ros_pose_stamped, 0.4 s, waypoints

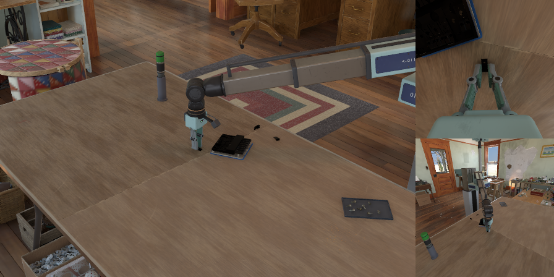R 706 -605 20, 0 0 -100, 98 22 0, 12. Base. Camera 1781 723 1040, -56 -66 -50, -76 65 -1
pose: {position: {x: 0.7059, y: -0.6048, z: 0.0199}, orientation: {x: 0.624, y: 0.781, z: 0.001, w: 0.001}}
gripper: {position: 0.0124}
base: {forward: 0.0000, left: 0.0000, turn_left: 0.000}

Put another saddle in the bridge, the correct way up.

pose: {position: {x: 0.7033, y: -0.6012, z: 0.0380}, orientation: {x: 0.624, y: 0.782, z: -0.004, w: 0.004}}
gripper: {position: 0.0097}
base: {forward: 0.0000, left: -0.0003, turn_left: 0.000}
